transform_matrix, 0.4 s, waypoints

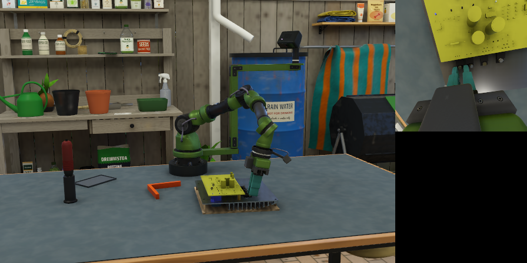R 491 137 52, -2 -21 -98, -100 9 0, 13. Camera 1863 -316 510, -97 19 -17, 19 98 -1
matrix: -0.088 -0.996 -0.016 0.491 -0.975 0.089 -0.206 0.137 0.206 -0.003 -0.978 0.052; gripper: 0.013

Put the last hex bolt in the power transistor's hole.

matrix: -0.088 -0.996 -0.010 0.481 -0.988 0.089 -0.125 0.133 0.126 -0.001 -0.992 0.065
